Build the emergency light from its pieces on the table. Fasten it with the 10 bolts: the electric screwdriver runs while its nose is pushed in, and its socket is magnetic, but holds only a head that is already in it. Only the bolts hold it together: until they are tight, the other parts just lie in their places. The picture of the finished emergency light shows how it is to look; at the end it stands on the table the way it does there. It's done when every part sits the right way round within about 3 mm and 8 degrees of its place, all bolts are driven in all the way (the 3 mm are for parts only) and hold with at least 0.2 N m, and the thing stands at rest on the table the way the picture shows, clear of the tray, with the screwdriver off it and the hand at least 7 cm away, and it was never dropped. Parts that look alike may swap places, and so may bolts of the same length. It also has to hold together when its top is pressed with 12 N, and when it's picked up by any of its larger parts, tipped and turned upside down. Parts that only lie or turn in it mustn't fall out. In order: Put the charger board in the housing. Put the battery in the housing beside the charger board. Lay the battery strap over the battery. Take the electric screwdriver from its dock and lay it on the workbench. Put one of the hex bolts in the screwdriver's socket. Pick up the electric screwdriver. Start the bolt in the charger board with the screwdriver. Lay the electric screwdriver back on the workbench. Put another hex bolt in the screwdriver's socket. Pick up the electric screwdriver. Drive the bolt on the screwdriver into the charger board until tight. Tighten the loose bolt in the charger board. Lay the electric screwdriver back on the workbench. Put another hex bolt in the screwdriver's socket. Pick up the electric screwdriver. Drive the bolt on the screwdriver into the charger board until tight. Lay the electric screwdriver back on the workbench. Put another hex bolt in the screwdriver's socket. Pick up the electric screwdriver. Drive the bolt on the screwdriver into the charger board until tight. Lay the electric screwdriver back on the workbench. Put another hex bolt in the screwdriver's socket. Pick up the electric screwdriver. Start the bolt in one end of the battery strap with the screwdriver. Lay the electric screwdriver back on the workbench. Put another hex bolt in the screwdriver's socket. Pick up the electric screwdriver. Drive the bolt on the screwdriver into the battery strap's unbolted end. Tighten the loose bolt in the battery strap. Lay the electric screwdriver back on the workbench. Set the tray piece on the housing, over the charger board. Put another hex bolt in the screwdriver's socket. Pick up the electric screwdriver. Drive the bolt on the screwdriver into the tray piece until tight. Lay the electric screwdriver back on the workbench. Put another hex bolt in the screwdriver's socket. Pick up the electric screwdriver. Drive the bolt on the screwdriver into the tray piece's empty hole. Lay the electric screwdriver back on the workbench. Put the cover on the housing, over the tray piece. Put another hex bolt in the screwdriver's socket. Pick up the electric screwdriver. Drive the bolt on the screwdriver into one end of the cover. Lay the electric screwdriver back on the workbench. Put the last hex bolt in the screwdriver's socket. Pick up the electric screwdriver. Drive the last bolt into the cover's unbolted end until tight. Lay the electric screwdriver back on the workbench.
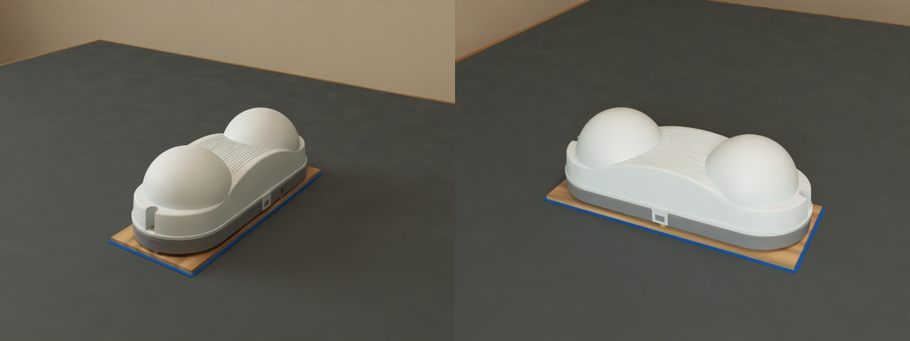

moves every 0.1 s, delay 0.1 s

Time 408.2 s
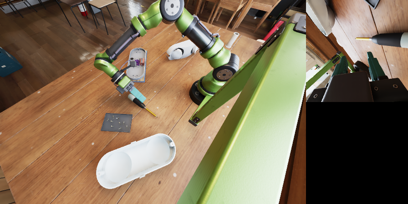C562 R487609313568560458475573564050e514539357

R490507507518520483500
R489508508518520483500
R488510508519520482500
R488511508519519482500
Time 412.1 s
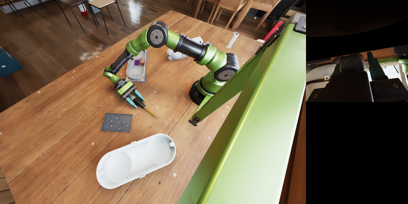C562 R482629316568547444564500577046e504555351

R500500500500500500461
hold
hold
hold
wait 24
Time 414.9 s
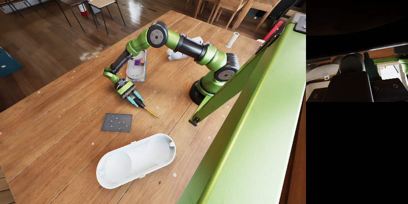C562 R482629316568547444564500577034e504555351

R500497500
R500493501
R500485502
R500479503501501500500
R498475506504502501500
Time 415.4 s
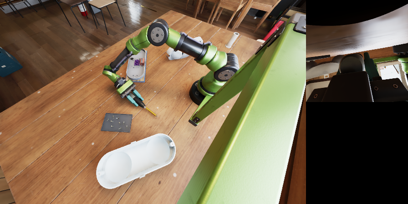C562 R482626316568547444564500577034e505552352

R496474511507504501500
R495474519511507502500
R493475526515510503500
R492476531518511504500
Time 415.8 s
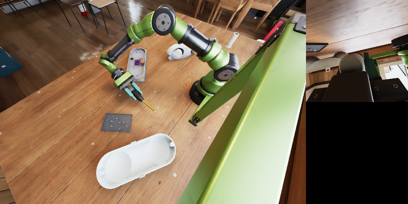C562 R480615322563555445569493572034e510542352

R491477534520512504500
R491478535520513504500
R490481536520512505500
R491482536520512505500
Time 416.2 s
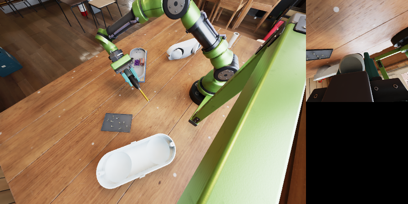C562 R476604336549574453582480553034e518529351

R492482536520513504500
R492483537520513504500
R491484538520512505500
R492486539520512505500
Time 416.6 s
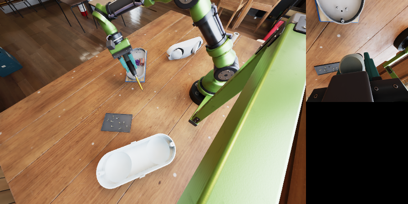C562 R473597353536589471592473529034e524523349

R493489540521513504500
R493490539520513504500
R493491539520512505500
R493492540520512505500
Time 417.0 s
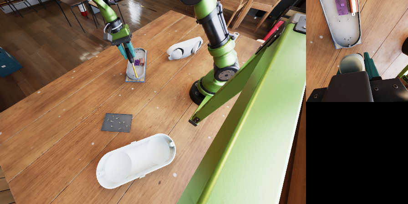C562 R469591370526596494597475501034e526520347

R493493539520513505500
R493496538520513504500
R493498537520512504500
R494499533518511504500
